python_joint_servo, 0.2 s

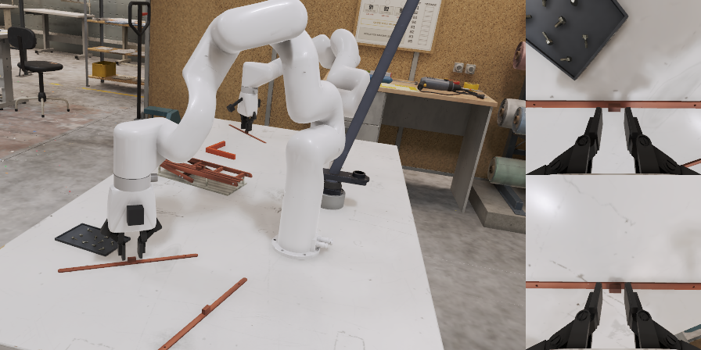R joints 76 -49 -111 118 -58 57 -50, 429 -657 44, -1 0 -100, 73 -68 -1, 30. L joints 24 16 -55 140 25 33 -107, 406 553 45, 0 0 -100, -82 -57 0, 30. Camera -16 1429 593, 15 -93 -35, -97 -20 10
right.servo_j([1.323, -0.856, -1.936, 2.066, -1.009, 0.996, -0.881])
right.gripper.move(0.030)
left.servo_j([0.418, 0.277, -0.957, 2.449, 0.432, 0.570, -1.859])
left.gripper.move(0.030)

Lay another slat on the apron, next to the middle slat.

right.servo_j([1.341, -0.867, -1.961, 2.063, -1.035, 0.980, -0.867])
left.servo_j([0.385, 0.305, -0.914, 2.453, 0.479, 0.548, -1.891])
